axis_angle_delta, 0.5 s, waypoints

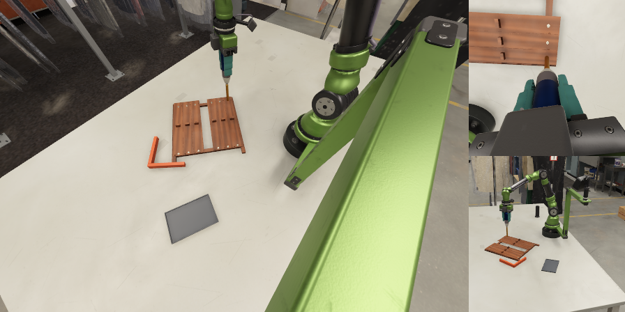R 386 5 164, 0 3 -100, 86 -51 -1, 34. Camera 19 448 528, 28 -38 -88, -80 -59 0

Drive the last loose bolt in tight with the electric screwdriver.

position: 0.0 0.0 -0.5; rotation: -0.29 -0.93 0.24 0.2; gripper: 0.1
